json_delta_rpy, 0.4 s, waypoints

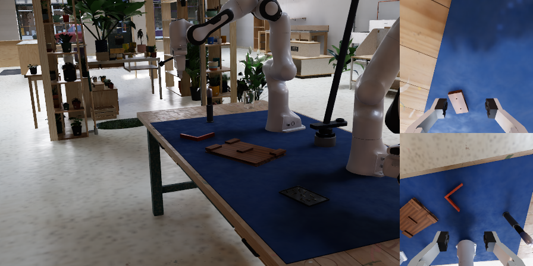R 591 -454 330, 0 0 -100, -17 -99 0, 50. L 206 761 83, 3 4 -100, 37 -93 -3, 55. Camera 1180 1678 610, -30 -92 -26, -95 32 -3

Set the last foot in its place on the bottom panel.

{"right": {"position": {"x": 0.1, "y": 0.0, "z": 0.0}}, "left": {"position": {"x": -74.1, "y": -4.5, "z": -9.1}, "rotation": {"roll": -2.0, "pitch": 1.4, "yaw": 12.3}}}
